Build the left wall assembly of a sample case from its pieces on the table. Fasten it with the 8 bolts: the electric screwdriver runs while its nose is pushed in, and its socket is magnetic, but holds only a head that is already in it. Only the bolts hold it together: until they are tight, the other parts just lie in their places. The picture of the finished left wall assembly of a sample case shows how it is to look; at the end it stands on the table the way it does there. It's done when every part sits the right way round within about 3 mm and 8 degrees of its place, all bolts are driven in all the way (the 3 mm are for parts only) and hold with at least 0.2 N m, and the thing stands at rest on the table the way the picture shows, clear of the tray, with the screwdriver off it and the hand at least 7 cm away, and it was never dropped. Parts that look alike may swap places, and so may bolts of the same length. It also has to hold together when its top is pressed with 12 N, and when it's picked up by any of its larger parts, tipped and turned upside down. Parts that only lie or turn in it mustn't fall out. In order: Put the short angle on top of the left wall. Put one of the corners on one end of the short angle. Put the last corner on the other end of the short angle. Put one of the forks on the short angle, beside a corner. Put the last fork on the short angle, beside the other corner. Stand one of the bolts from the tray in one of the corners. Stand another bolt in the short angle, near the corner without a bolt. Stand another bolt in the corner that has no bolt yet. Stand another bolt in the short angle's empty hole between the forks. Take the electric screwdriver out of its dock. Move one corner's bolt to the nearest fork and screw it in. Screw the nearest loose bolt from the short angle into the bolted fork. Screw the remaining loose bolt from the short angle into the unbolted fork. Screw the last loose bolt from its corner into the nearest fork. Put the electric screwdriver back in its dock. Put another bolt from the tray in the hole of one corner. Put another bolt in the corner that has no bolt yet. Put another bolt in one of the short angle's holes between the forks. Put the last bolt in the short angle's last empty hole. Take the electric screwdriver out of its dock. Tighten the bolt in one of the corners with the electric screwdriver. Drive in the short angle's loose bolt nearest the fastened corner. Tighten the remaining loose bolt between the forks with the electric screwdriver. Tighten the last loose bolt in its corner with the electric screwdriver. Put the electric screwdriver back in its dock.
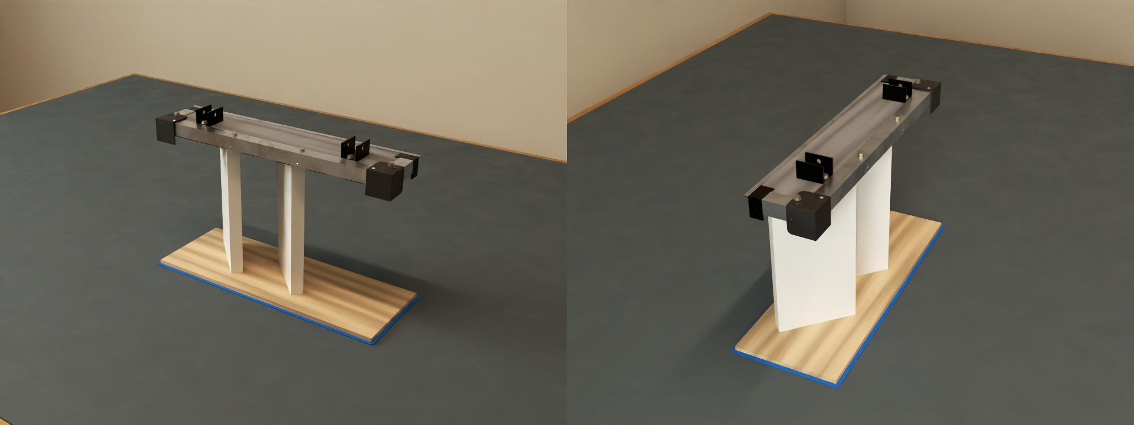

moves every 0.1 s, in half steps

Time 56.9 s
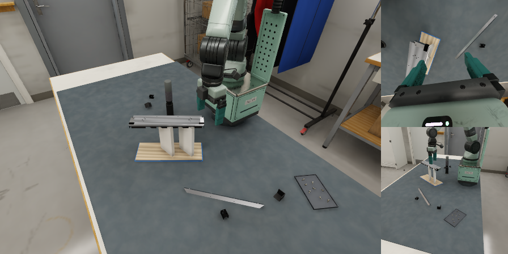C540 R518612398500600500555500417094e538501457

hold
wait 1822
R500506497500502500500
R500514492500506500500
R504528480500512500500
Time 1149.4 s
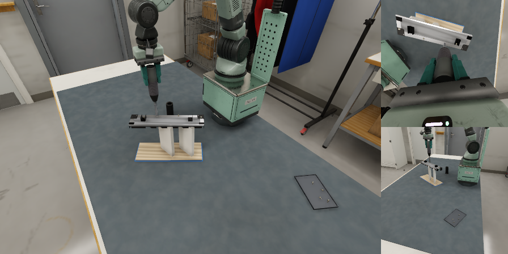C540 R465593425500600500409500459037e525500468

hold
hold
hold
hold
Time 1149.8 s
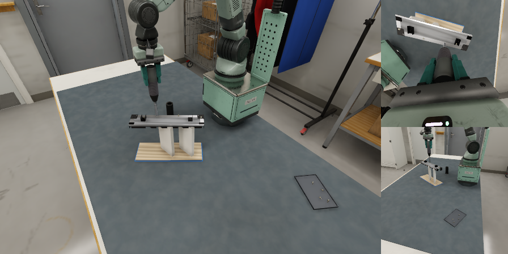C540 R465593425500600500409500459037e525500468

hold
hold
hold
hold
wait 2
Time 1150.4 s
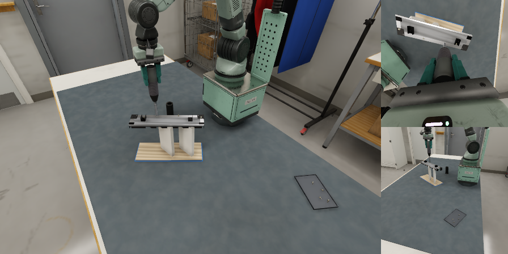C540 R465593425500600500409500459037e525500468

hold
hold
hold
hold
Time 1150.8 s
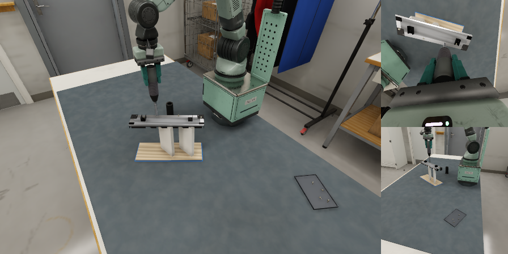C540 R465593425500600500409500459037e525500468

hold
hold
hold
hold
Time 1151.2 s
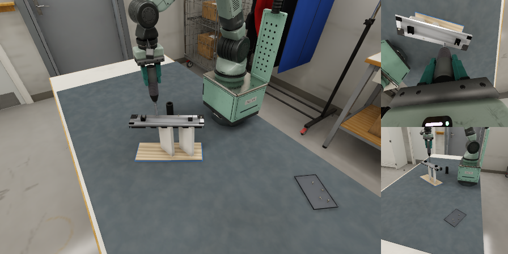C540 R465593425500600500409500459037e525500468

hold
hold
hold
hold
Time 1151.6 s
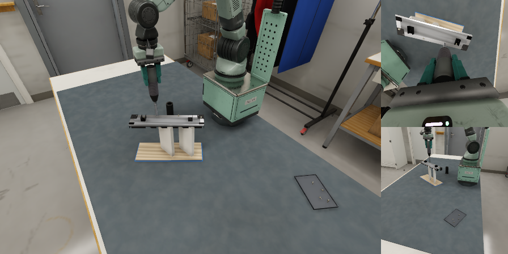C540 R465593425500600500409500459037e525500468

hold
hold
hold
hold
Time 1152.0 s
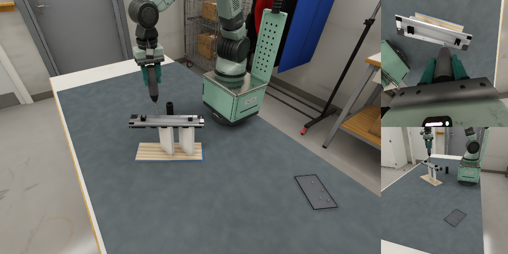C540 R465593425500600500409500459037e525500468

hold
hold
hold
hold
hold
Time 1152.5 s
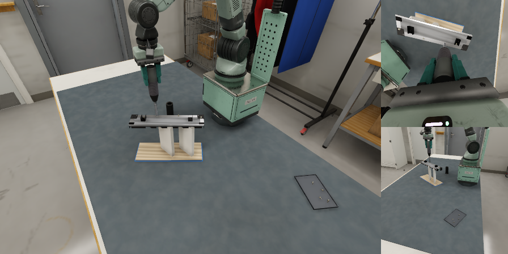C540 R465593425500600500409500459037e525500468

hold
hold
hold
hold
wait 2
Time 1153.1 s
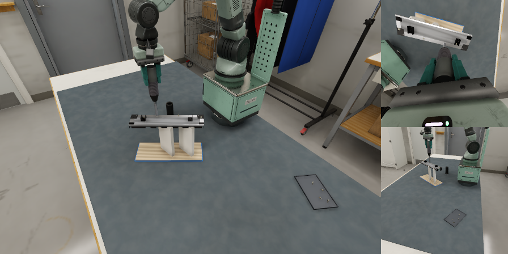C540 R465593425500600500409500459037e525500468

hold
hold
hold
hold
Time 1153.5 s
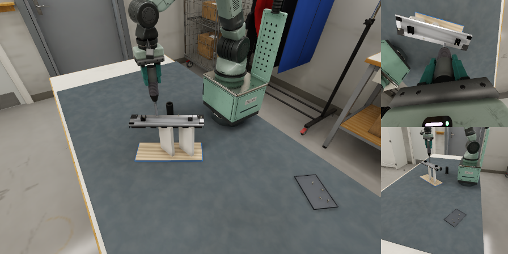C540 R465593425500600500409500459037e525500468

hold
hold
hold
hold
hold
